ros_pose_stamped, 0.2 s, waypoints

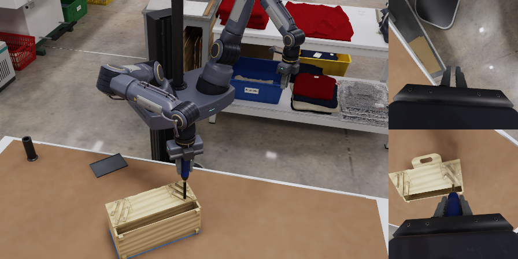R 558 -320 301, 0 0 -100, 23 97 0, 30. L 345 330 312, 0 -1 -100, -26 97 -1, 11. Base. Camera 1339 -798 1186, -66 43 -62, 54 84 2
right_pose: {position: {x: 0.5582, y: -0.3201, z: 0.3010}, orientation: {x: -0.118, y: -0.993, z: 0.001, w: 0.001}}
right_gripper: {position: 0.0297}
left_pose: {position: {x: 0.3448, y: 0.3300, z: 0.3124}, orientation: {x: 0.132, y: -0.991, z: 0.005, w: 0.003}}
left_gripper: {position: 0.0111}
base: {forward: 0.0000, left: 0.0000, turn_left: 0.000}

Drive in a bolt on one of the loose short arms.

right_pose: {position: {x: 0.5562, y: -0.3202, z: 0.3011}, orientation: {x: -0.123, y: -0.992, z: -0.001, w: 0.001}}
right_gripper: {position: 0.0004}
left_pose: {position: {x: 0.3443, y: 0.3296, z: 0.3126}, orientation: {x: 0.128, y: -0.992, z: 0.004, w: -0.003}}
base: {forward: -0.0001, left: 0.0001, turn_left: 0.000}
